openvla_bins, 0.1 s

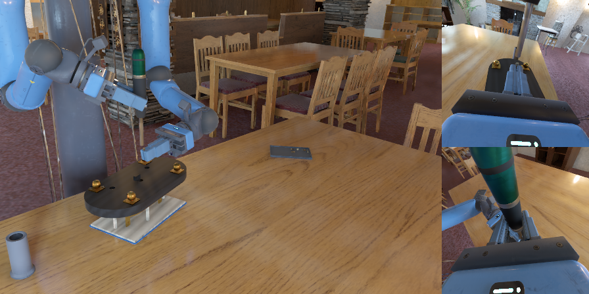R -188 -107 933, 86 39 34, 19 38 -91, 30. L -183 17 999, -63 42 -66, -78 -27 57, 2. Base. Camera 573, 3 -92 -38

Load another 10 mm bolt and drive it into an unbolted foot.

128 128 128 128 128 128 0 128 128 128 128 128 128 0 128 128 128
